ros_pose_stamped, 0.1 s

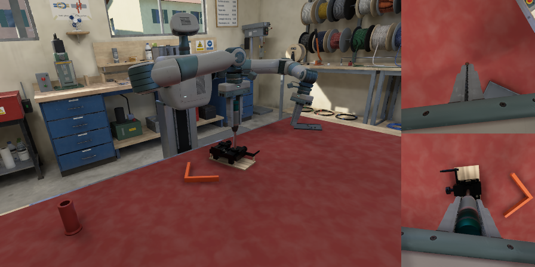R 563 -90 182, -1 0 -100, 0 -100 0, 34. L 518 383 55, -9 -27 -96, -92 39 -3, 3. Base. Camera 1245 -705 481, -79 51 -35, 57 82 -7
right_pose: {position: {x: 0.5629, y: -0.0900, z: 0.1817}, orientation: {x: 1.000, y: 0.000, z: -0.005, w: 0.002}}
right_gripper: {position: 0.0336}
left_pose: {position: {x: 0.5181, y: 0.3826, z: 0.0546}, orientation: {x: 0.543, y: -0.828, z: 0.089, w: 0.112}}
left_gripper: {position: 0.0026}
base: {forward: 0.0000, left: 0.0000, turn_left: 0.000}

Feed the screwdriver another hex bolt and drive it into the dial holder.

right_pose: {position: {x: 0.5631, y: -0.0897, z: 0.1779}, orientation: {x: 1.000, y: 0.000, z: -0.005, w: 0.002}}
right_gripper: {position: 0.0000}
left_pose: {position: {x: 0.5383, y: 0.3223, z: 0.0626}, orientation: {x: 0.554, y: -0.805, z: 0.137, w: 0.164}}
left_gripper: {position: 0.0004}
base: {forward: 0.0001, left: 0.0000, turn_left: 0.000}
